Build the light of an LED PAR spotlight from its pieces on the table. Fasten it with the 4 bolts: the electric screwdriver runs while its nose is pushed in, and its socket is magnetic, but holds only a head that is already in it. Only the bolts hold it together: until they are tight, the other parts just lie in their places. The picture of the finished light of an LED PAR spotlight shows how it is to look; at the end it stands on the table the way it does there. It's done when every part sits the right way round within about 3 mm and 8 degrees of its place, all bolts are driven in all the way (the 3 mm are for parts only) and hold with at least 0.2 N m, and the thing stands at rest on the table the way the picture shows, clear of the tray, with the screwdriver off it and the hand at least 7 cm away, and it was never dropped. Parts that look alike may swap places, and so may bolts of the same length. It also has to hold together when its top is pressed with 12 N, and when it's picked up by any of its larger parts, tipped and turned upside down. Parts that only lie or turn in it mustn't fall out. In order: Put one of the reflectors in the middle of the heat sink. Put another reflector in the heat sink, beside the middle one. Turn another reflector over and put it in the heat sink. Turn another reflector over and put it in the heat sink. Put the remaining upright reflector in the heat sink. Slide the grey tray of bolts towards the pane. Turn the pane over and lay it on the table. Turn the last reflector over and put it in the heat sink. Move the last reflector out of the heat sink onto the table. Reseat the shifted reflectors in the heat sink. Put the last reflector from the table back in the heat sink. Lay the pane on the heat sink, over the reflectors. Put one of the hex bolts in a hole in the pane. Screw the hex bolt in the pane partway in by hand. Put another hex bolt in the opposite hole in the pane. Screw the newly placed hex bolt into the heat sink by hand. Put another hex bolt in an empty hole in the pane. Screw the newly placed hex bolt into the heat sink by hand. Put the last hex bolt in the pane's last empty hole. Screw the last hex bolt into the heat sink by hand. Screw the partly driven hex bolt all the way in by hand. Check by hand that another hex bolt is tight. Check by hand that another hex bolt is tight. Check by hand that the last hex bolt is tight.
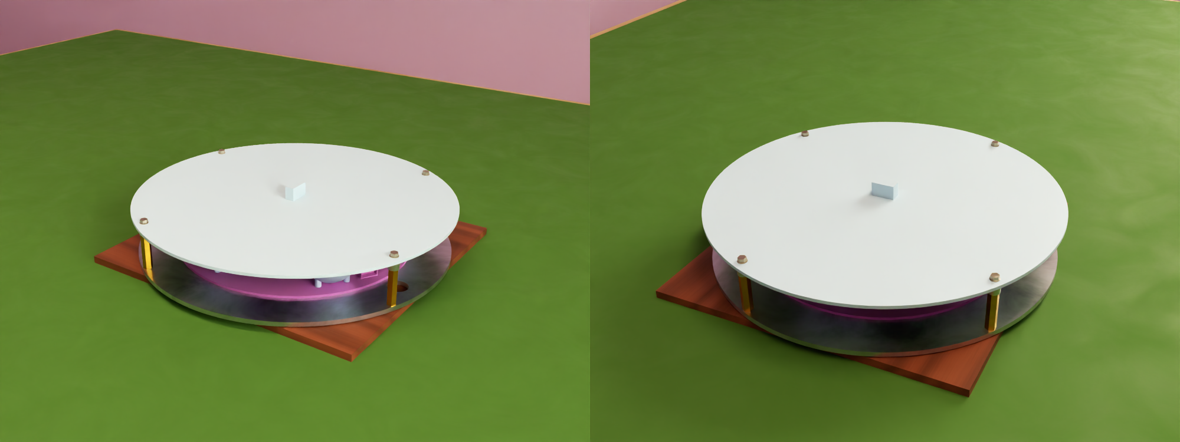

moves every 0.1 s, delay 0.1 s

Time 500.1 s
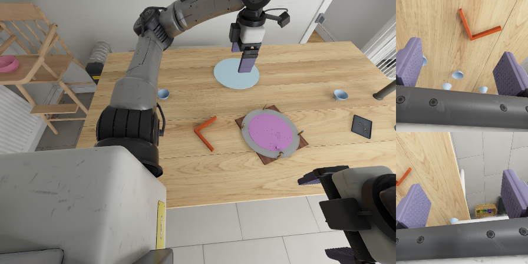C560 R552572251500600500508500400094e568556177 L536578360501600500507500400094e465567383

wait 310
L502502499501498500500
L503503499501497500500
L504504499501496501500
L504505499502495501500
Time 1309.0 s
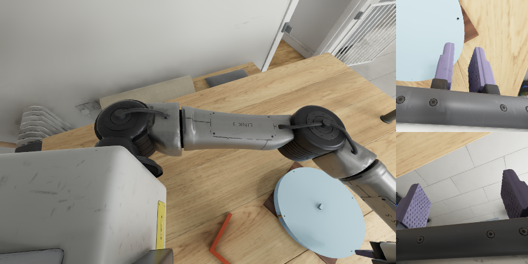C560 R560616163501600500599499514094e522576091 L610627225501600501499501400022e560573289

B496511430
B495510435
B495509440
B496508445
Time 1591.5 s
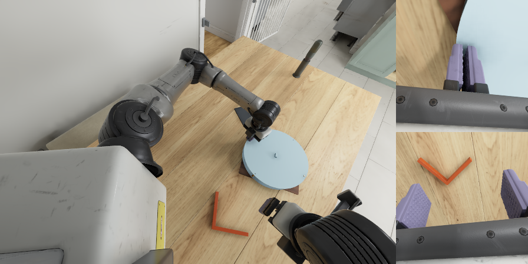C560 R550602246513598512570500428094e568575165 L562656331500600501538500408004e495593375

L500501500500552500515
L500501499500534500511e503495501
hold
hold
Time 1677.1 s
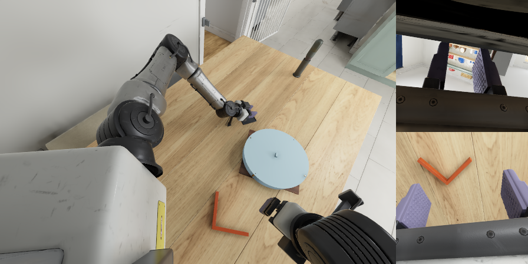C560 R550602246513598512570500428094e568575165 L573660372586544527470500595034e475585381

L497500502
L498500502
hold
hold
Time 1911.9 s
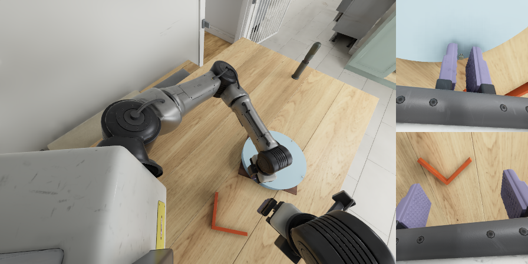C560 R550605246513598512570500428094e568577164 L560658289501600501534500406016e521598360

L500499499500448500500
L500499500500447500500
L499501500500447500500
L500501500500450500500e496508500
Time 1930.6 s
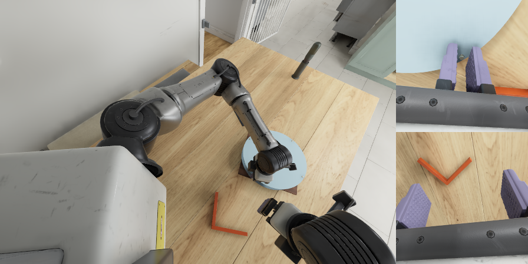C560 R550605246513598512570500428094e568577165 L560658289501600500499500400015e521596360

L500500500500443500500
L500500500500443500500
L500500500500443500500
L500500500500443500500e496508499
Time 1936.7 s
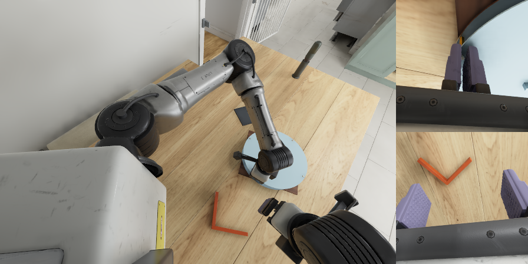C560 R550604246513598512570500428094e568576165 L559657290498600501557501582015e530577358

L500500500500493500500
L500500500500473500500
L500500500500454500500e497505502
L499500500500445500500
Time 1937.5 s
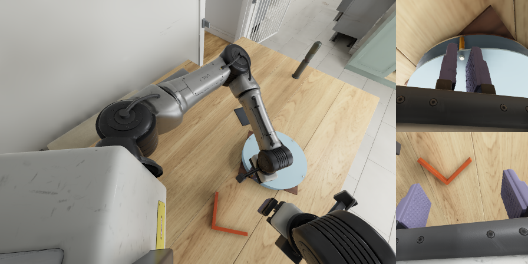C560 R550604246513598512570500428094e568576165 L559657289498600499458501591016e527583359

L500500500500444500500
L500501500500444500500
L500500500501444500500
L500500500500443500500e498507501
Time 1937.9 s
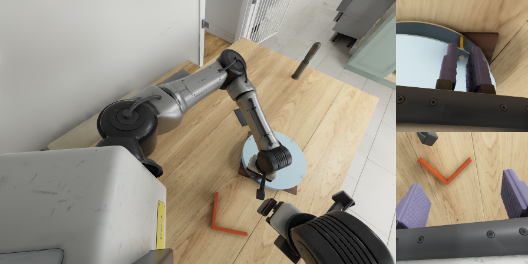C560 R550605246513598512570500428094e568577164 L559659289499600498405500532016e525588360

L500499500500444500500
L500499500500444500500
L500499500500444500500
L500501500500444500500
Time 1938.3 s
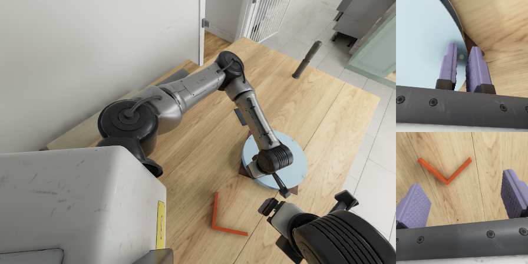C560 R550604246513598512570500428094e568576165 L559657289501600498411500454016e524590360

L500501500500443500500e496507499
L500501500500443500500
L501500500500444500500
L500501500500444500500
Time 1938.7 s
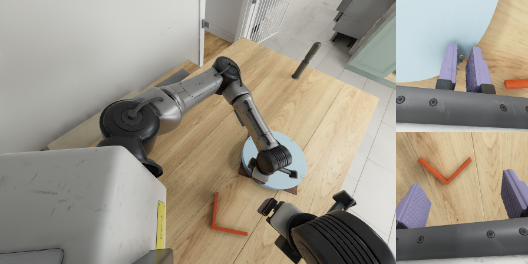C560 R550605246513598512570500428094e568577164 L560659289501600499472500404016e522595360

L500500499500444500500e497508500
L500500499500444500500
L500499500500444500500
L500500500500444500500
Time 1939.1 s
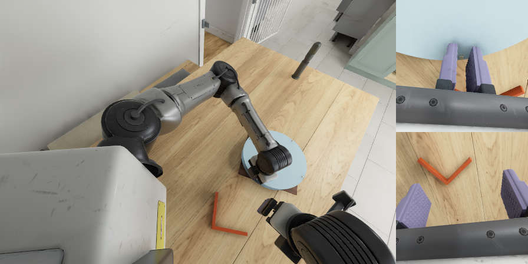C560 R550605246513598512570500428094e568577164 L560658289501600500550500413016e520598360

L500500501500444500500e496508500
L500500500500443500500
L500500500500450500500
L499500500500470500500
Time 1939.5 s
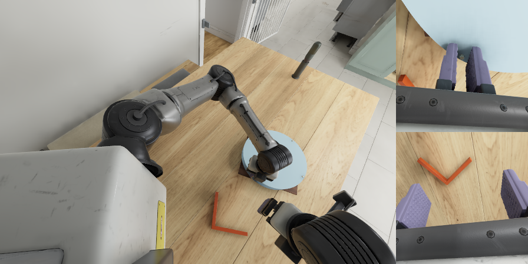C560 R550605246513598512570500428094e568577164 L560658290500600501597500475016e518602359

L500500500
hold
hold
hold
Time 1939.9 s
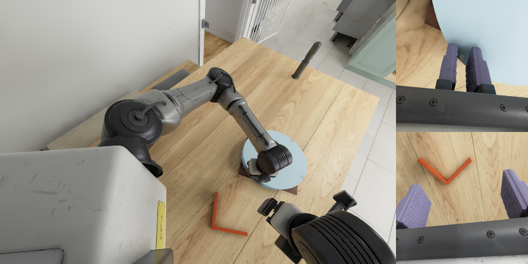C560 R550605246513598512570500428094e568577165 L559658290500600501600500492016e518603359

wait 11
L500500500500500500484
hold
hold
hold
hold
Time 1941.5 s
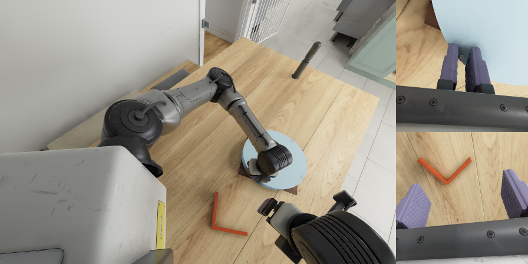C560 R550605246513598512570500428094e568577165 L559658290500600501600500491006e518603359

hold
L500500500500508500500
L500500500500529500500e503493501
L500500500500547500500
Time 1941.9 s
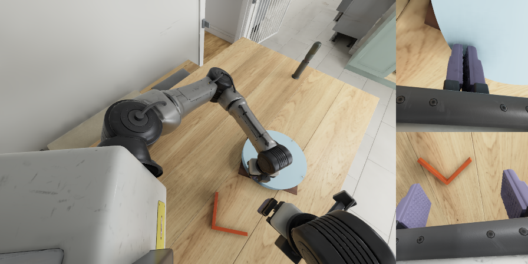C560 R550605246513598512570500428094e568577165 L559658290500600501599500483004e519602360

L500500500500555500500
L500500500500556500500e504489501
L500500501500556500500
L501500501500556500500
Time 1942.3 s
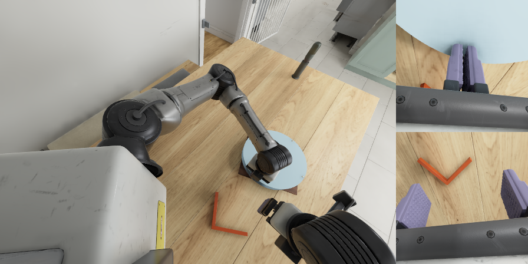C560 R550605246513598512570500428094e568577164 L560658290501600501558500419004e520598360

L501500500500556500500
L501500500500556500500e506490500
L501500500500556500500
L500500500500556500500
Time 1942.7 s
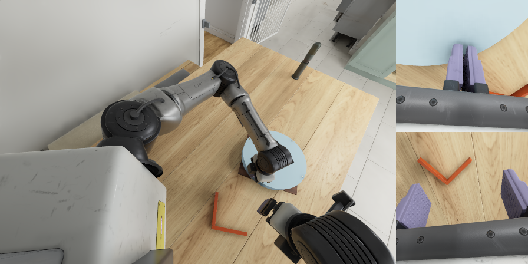C560 R550605246513598512570500428094e568577164 L560658289501600499482499402004e522594360

L500500500500557499500
L500500500500556499500e505489500
L500500500500556500500
L500500500500556500500
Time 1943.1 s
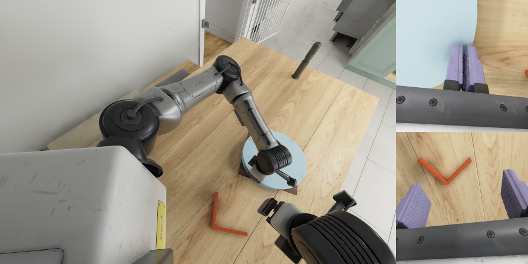C560 R550605246513598512570500428094e568577165 L559658289501600498417500445004e524590360

L500500500500556500500
L500500500500557500500e505490498
L500501500500556500500
L500501499500556500500
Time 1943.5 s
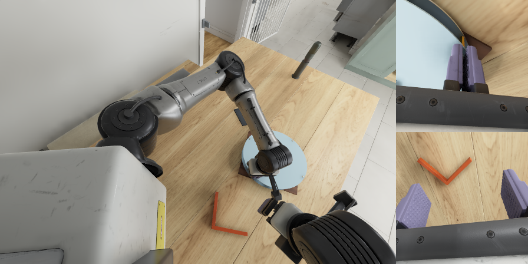C560 R550605246513598512570500428094e568577165 L559658289500600498403500522004e525586360

L500501499500556500500
L500500499500557500500e506490498
L500501499500557500500
L500501499500556500500
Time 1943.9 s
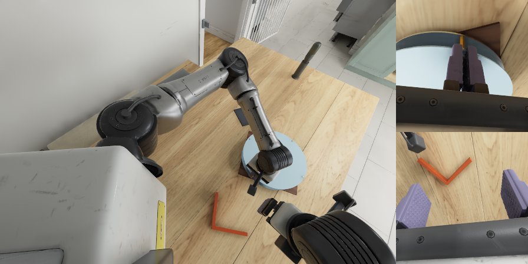C560 R550604246513598512570500428094e568577165 L559657289498600499449500586004e528582359

L500501499500556500500
L500501499500556500500e504490498
L500501500499556500500
L500500500499547500514
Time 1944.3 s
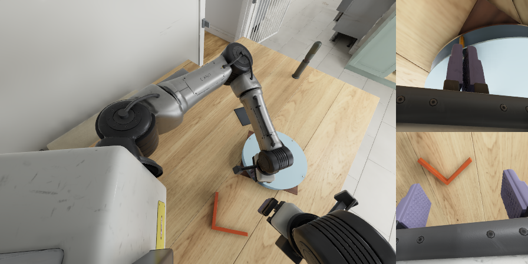C560 R550605246513598512570500428094e568577164 L559658290498600500526500596004e529579358

L500500500500527500511
hold
hold
hold
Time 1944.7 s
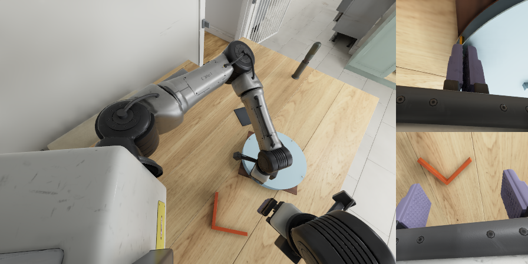C560 R550605246513598512570500428094e568577164 L559658290498600500557501582009e530578358

hold
L500500500500492500500
L500500500500471500500
L500501500500453500500e497506502
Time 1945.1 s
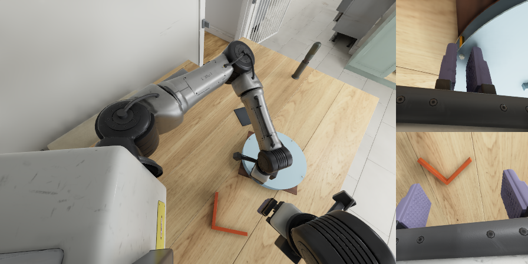C560 R550605246513598512570500428094e568577164 L559658290498600500549501587015e529579358

L499501500500445500500
L500500501500444500500
L500500501500444500500
L500500500500444500500e497507502
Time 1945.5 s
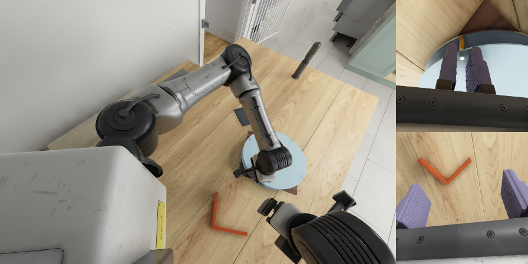C560 R550605246513598512570500428094e568577164 L559658290498600499474501597015e527583359

L499500500500444500500
L500500500500444500500
L500500500500444500500
L500501499500444500500
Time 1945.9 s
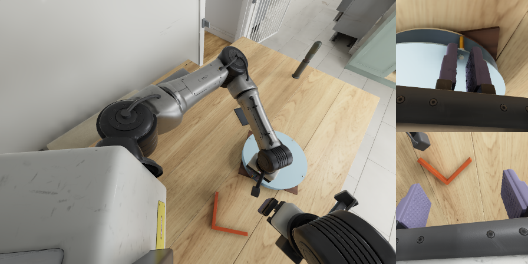C560 R550604246513598512570500428094e568576165 L559657289499600498413500549015e525586360

L500500500500443500500e497507500
L500500500500443500500
L500500500500444500500
L499501500500444500500
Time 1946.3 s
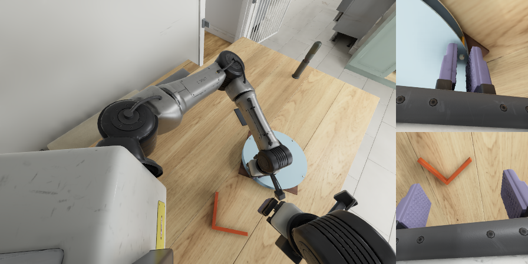C560 R550604246513598512570500428094e568577165 L559658289501600498405500470015e524590360

L499501500500444500500e496508500
L500500500500444500500
L501500499500444500500
L500500499500444500500
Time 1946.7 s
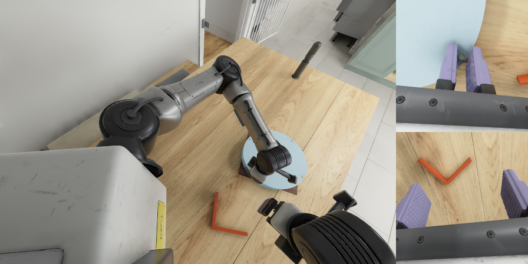C560 R550605246513598512570500428094e568577164 L560658289501600499455500411015e522594360

L500500500500444500500e497507500
L500500501500444500500
L501499500500444500500
L500500499500444500500
